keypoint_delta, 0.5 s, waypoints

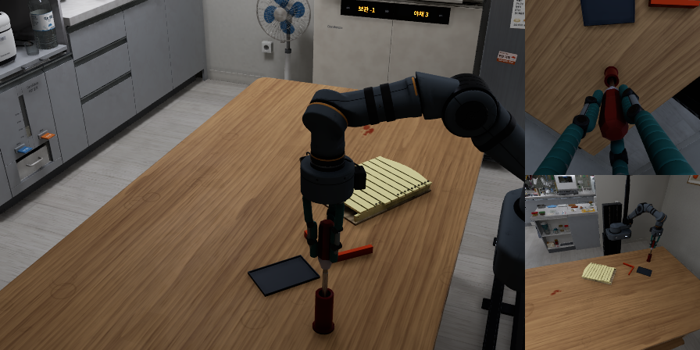R 113 738 1002, 2 100 1, 42 -2 91, 32. Base. Camera 945, -1 49 87, 100 2 0

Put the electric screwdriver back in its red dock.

R500551499505500511494500488 B500500500
